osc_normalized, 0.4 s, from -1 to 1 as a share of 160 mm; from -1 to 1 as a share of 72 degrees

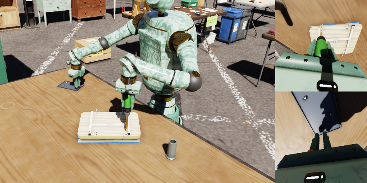R 536 -232 33, 0 0 -100, -83 -55 0, 14. L 465 374 199, 0 0 -100, 77 -64 0, 33. Base. Camera 963 1350 849, -43 -77 -47, -89 46 6

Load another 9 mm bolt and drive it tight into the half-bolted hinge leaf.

[0.000, 0.000, 0.000, 0.000, 0.000, 0.000, 0.75, 0.015, 0.017, -0.036, 0.000, 0.000, 0.000, 0.58, 0.000, 0.000, 0.000]
